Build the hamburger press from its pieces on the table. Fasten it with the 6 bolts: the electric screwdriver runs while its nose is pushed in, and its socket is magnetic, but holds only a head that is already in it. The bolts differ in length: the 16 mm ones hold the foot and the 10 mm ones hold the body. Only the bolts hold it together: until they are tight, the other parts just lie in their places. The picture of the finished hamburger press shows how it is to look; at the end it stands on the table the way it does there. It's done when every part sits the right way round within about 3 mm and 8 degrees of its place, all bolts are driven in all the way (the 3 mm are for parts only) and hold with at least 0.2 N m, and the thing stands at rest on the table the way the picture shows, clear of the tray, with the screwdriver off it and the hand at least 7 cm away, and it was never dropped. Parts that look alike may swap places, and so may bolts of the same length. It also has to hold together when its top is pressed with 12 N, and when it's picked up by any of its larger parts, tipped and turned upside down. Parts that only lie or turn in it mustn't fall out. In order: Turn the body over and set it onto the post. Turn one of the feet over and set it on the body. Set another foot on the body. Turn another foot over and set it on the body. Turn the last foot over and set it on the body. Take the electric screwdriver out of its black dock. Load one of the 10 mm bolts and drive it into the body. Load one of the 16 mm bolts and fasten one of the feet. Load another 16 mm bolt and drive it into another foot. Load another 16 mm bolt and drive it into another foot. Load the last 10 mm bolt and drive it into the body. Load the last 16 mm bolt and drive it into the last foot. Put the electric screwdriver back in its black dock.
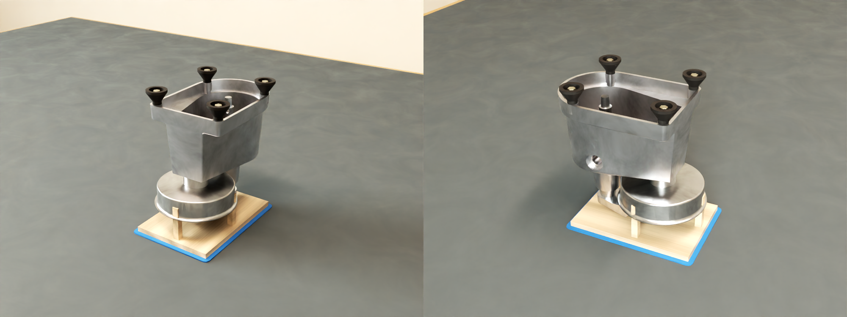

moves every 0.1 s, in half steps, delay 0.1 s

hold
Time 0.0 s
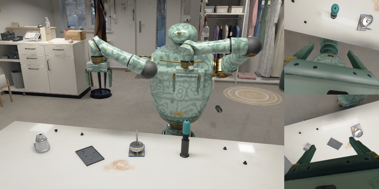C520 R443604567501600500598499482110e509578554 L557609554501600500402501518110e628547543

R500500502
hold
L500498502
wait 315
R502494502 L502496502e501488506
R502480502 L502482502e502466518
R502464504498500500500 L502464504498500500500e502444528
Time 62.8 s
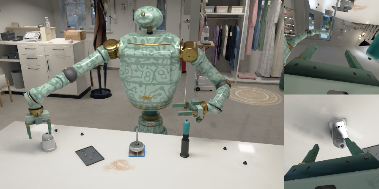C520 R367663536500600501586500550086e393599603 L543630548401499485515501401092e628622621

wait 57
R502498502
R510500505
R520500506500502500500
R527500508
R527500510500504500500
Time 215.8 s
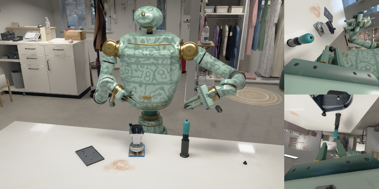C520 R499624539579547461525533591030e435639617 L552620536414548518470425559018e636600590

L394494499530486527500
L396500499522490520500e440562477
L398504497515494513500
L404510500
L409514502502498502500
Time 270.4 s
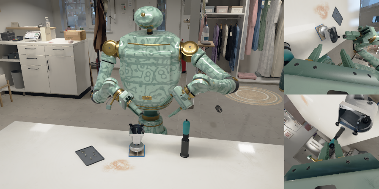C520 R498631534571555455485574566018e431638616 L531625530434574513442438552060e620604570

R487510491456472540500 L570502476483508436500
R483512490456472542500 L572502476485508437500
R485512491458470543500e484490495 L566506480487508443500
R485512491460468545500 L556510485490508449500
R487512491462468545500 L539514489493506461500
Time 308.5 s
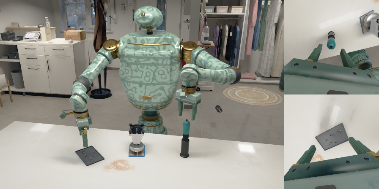C520 R429659519499600501460499592110e413610590 L555630522500600501424500564060e616587559

R503506508500470500460
R505508510500458500460
R507512515500444498460
R509514517500436498460
R511516515500432500478
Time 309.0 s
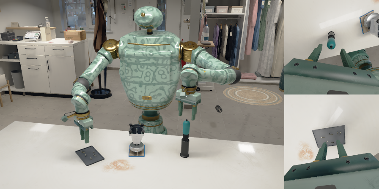C520 R430662522500600501430499571019e413611592 L555630522500600501424500564060e616587559

R511516515500430500500e503518512
R513516517500430500500
R511514515500430500500
R511514515500430500500
R511516517500430498500
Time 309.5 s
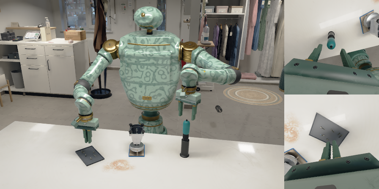C520 R433666526499600500401499514008e412615595 L555630522500600501424500564060e616587558

R511516517500432498500
R509520517500438500500
R507524513498448500500
R505526508500460500500
R503528506500476500500
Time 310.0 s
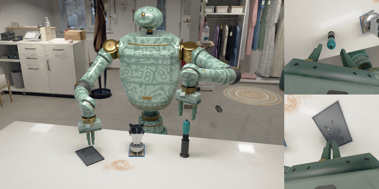C520 R436672530500600499409500459008e412618598 L555630522500600501424500564060e616587558

R502524504500488500500
R502518502
R502510502500498500500
R502504502
hold
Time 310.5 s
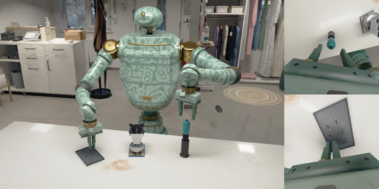C520 R436677531500600500413500451008e413619599 L555630522500600501424500564060e616587558

R500500500
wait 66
R500502500 L500504502
R502506498 L500510502
R504510498498498500500 L500524500
R504514496498496500500 L500538500
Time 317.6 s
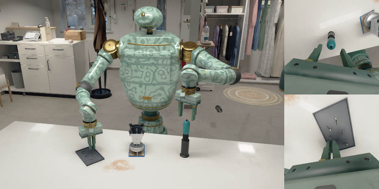C520 R436678530500600500413500451008e414620599 L555632522500600501424500564060e616589559

R502514496 L500550500498502500500
R500510498500498500500 L502556500
R500508500 L504556500
R500508500 L504552500
R500506500 L500542500
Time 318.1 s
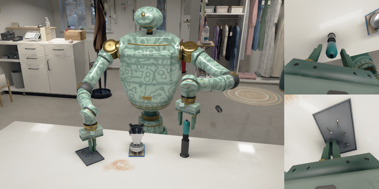C520 R437681530500600499414499449008e415621599 L555644522501600500424500565060e616596561

R502504500 L498528500
L500514502
R500500502
hold
hold
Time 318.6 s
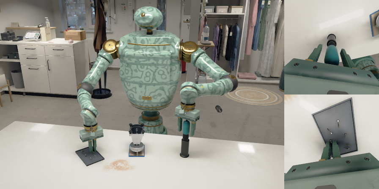C520 R437682530500600499414499449008e416621599 L555651522500600500424500565060e615599563

L500498500500500500460
L500498500500500500460
L500498500500500500460
L500500500500500500490
L500500500500500500490
L500500500498500500490
hold
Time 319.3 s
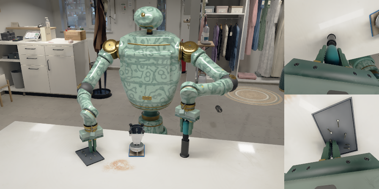C520 R437682530500600499414499449008e416621599 L555651522500600500424500565034e615599563

hold
L500500500500500500500
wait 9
R500500500500500500492
hold
hold
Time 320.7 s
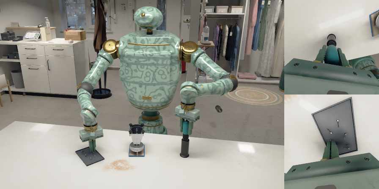C520 R437682530500600499414499449002e416621599 L555651522500600500424500565034e615599563

hold
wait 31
R500498500 L500498500
R500494500 L500492500
R502488502 L500482500
R502478504 L500464502
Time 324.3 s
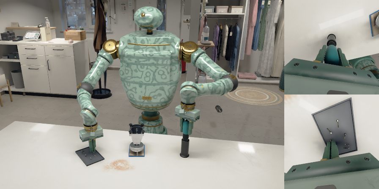C520 R437682530500600499414499449002e415621599 L555651522500600500424500565034e615599563

R502468504500504500500 L500448504
R503464508500512498500 L500434502
R509464513501522494500 L500424500
R511468517501536490500 L496416502
R513476517501548488500 L492418505e494458481
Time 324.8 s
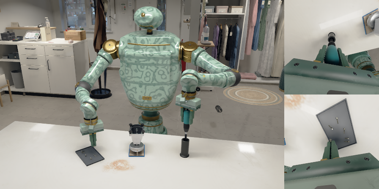C520 R439672532503600498407503464002e411619601 L555632522500600499424501565034e617588559

R513484517503558484500e490508519 L477430512
R513488515504564482500 L460444521
R513490515506566482500 L439458531
R513488515508566483500 L423470538
R511488517510568481500 L414478541
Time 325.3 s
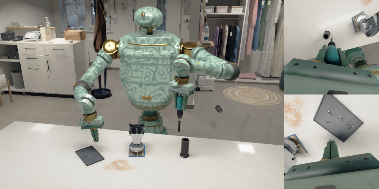C520 R442669535516599497403516515002e409620605 L545620527501600499424501565034e612581554

R511490515512566479500 L410482544
R513490515516566479500 L408486544e424486467
R515488515518566479500 L410486544500500500500
R515486515518564479500 L412486543
R513486515520562480500e492504523 L410486544e415486481
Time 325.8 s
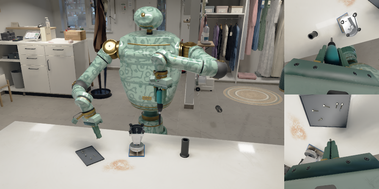C520 R445666539531595494434526571002e405621611 L521616539501600500424501565034e593575545

R513486515522562480500 L408486544
R513488515524562478500 L406486544
R513488515526560478500 L406486544e404484498
R511488515528560478500 L406484544
R511488515530560476500 L408486544
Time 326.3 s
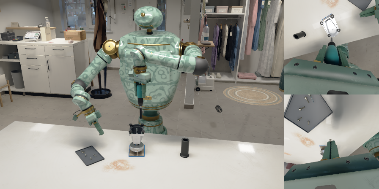C520 R448663542546589492489514598002e402621616 L496613550502600500424501565034e569570542

R513488515532558477500 L416488543e414490515
R515488515532556477500 L429488536
R515488515534554477500 L443490529
R515488517536552475500 L462492519
R511488515538554475500e492500521 L477494512
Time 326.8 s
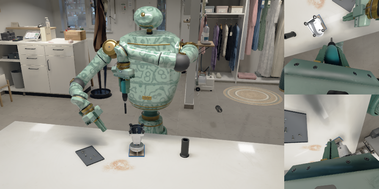C520 R451660546559580490541481589002e399620622 L477611560502600500424501565034e547567546

R511488515540552475500 L490496505
R513486515542550476500 L498496502
R513486515544548476500
R513484515544546474500
R513484517544544474500
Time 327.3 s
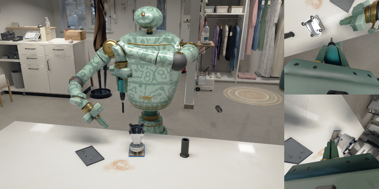C520 R454657551571569488565441547002e396619627 L475610561501600500424501565034e544566547

R513486517546544474500
R511486515548542474500
R511484515550540474500
R513486515551538472500
R513486515553538472500e494498518
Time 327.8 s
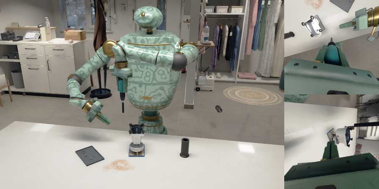C520 R457654555581556486555417489002e393616632 L475610561501600500424501565034e544566547

R513488517553536472500
R511486517555532473500
R511486515555530473500
R511486515557530473500
R511486515559528473500
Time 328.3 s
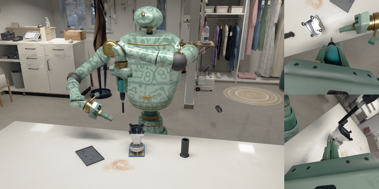C520 R460650559589542483522427435002e391615636 L475610561501600500424501565034e544566547

R511486515557526471500
R511486513559524471500
R511486515559520473500
R515486513554518475500
R519490512548514476500
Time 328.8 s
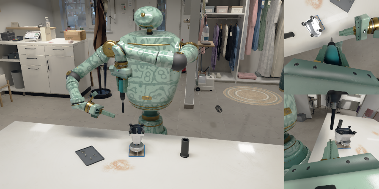C520 R463646563594528482490471405002e389612638 L475610561501600500424501565034e544566547

R525494508538512481500
R530498503525508488500
R530500499515504493500
R528504496
R522504498
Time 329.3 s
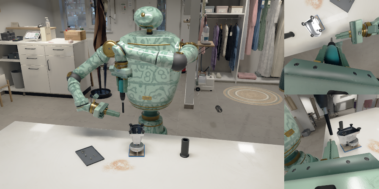C520 R471646564596520481481499402002e390614637 L475610561501600500424501565034e544566547

R512502499
R506500501
hold
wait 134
L500498502
L497498506
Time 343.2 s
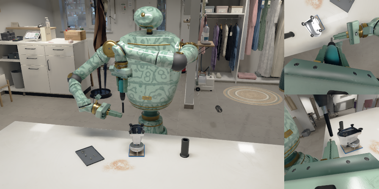C520 R473646564596520481481499402002e391615637 L475610561501600500424501565034e544566547

L493498507
L491500509
L491500509
L493500507
L496500504
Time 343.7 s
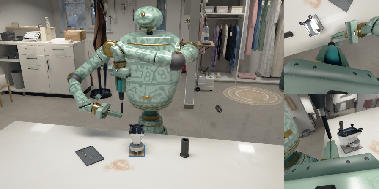C520 R473646564596521481481499402002e391615637 L473611563501600500424501565034e542566547

L498502502
L500502502
L500502502
L500504500
R502496500 L500506500
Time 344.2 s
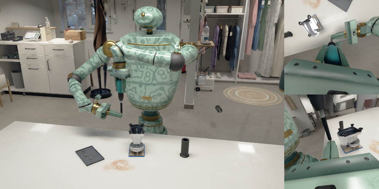C520 R473646564596521481481499402002e391615637 L472611563501600500424501565034e542566548

L502506498
hold
L504504500
L502504504
hold
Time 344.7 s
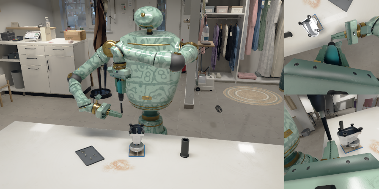C520 R473646564596521481481499402001e391615637 L472612563501600500424501565034e542567547

hold
L498504504
R500496500 L498504502
hold
L500504500
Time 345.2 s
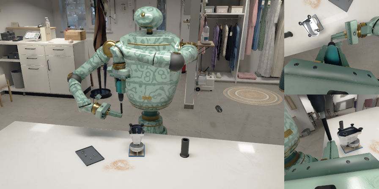C520 R473646564596521481481499402001e391615637 L472612563502600499424502565034e541567548

hold
L500506500
L500508502
L500510504
R502496502500500496500 L500508502
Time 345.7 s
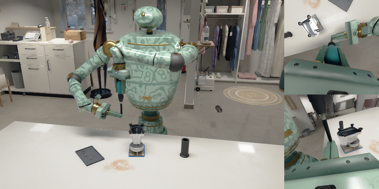C520 R473646564596521481481499402002e391615637 L472613563501600499424501565034e542567548

R502496500499500490500 L500506502
R504496500497500484500
R504496500496500480500
R504496500496500480500e529534511
R504494500496500480500
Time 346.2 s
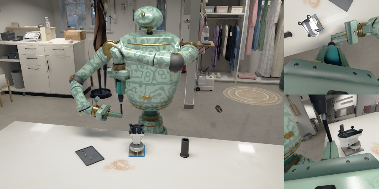C520 R473646564598510480480499402002e394619638 L472613563502600499424502565034e541567548

R504496500497500484500
R502496500497500490500e518518506
hold
L502500500
L502498500
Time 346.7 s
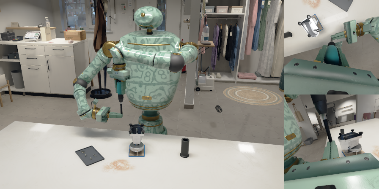C520 R473646564598501480480499402002e399624639 L472613563502600499424502565034e541568548

L502496502
L500496502
L500498502e500510500
hold
hold
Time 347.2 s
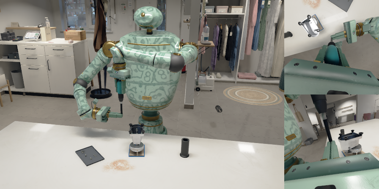C520 R473646564598500480480499402002e399624639 L472613563501600499424501565034e542568548

hold
hold
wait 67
R502500502500500500514
R502500502500500500508
hold
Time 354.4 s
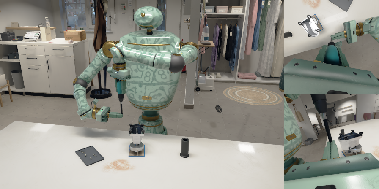C520 R473646564598500480480499402013e399624639 L472613563501600500424501565034e542568548

hold
R496500502
R490500503
R482500502498500502500e503504508
R476500502496500504500e507508513 L500496500
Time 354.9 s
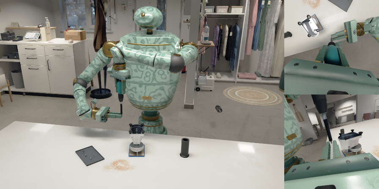C520 R472646564598500480480499402010e399624640 L472613563501600500424501565034e542569548

R472504498489498509500e507508509 L502492500
R469508491478498518500 L504490498
R473510484468496527500 L509492489
R478512476459494535500 L518492473
R484514473452490540500 L530496456
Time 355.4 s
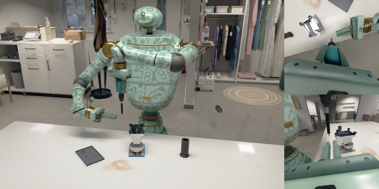C520 R464648561597512481485477404010e399624641 L473612561501600500424501565034e543568547

R486516471450486542500e502498474 L541500439
R489518469450482544500 L552504426500498500500
R489518467452480544500 L561508417
R489518469452476542500 L561512419500500500500e559526489
R487516469454474542500 L554516426
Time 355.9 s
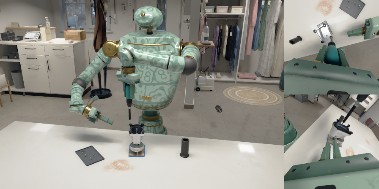C520 R460654552588544484520434428010e399623631 L488614540500600500424500565034e559572543

R485516469456470542500 L543522439500500500500
R485516469458468543500 L530532456
R485516469458464541500 L518544473
R487516469462460541500 L509554489
R485514469464458541500 L504556496e503550508
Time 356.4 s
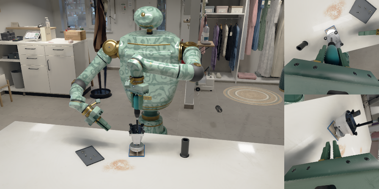C520 R456658544573567487560428465010e400622623 L495622530500600500424500565034e565579543

R485514469467456539500 L502548500
R485512469471454540500 L500536502
R483510468473452540500e522492454 L498522502
R482510470477450538500 L498512502
R484512471481448536500
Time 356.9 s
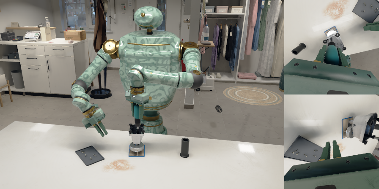C520 R451662535549587492586452516010e405620610 L495633529501600500424500565034e565588545

R485512469483446537500
R483512468485444537500
R483510468489444535500 L502498502
R483510468493444536500
R484512471495448532500
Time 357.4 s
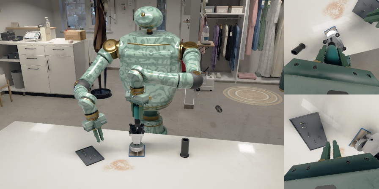C520 R447665526521598498575485564010e412616597 L495634530500600500424500565034e565589545

R486516471498454526500
R486524475498464522500
R490530479499476516500
R495534486499486508500
R499534494
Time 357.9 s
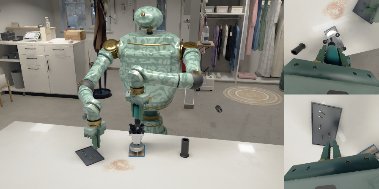C520 R443671518501600501550499586010e420613588 L495634530501600500424500565034e565589545

R500530500
R500520502
R500510502
hold
hold
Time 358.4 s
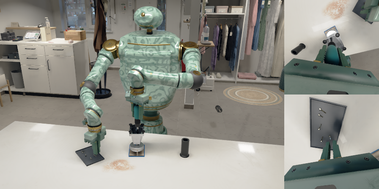C520 R443677518500600501549499587010e423615588 L495634530500600500424500565034e565589545

hold
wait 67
R500502500
R498508502 L502498500
R494514503500498502500 L502500500
R492518505 L502500500
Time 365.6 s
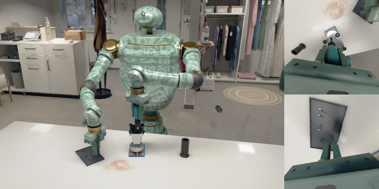C520 R443678518500600500549500587010e423615588 L495634529501600500424500565034e565589545

R494518503500498500500
R498516504500498500500 L502498500
R500510502
R502506500
hold
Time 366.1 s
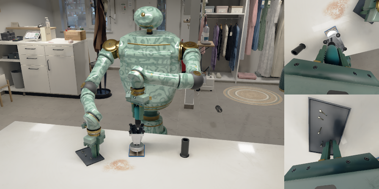C520 R441682519499600501548500588010e424616589 L496634529500600500424500565034e565589545

hold
R500502502500500500490
hold
R500502500
hold
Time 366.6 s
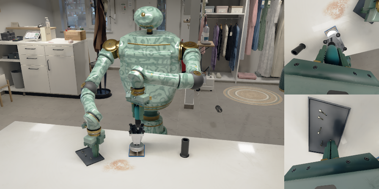C520 R442682519500600501548500588001e424616588 L496634529500600500424500565034e565589545

hold
hold
hold
hold
hold
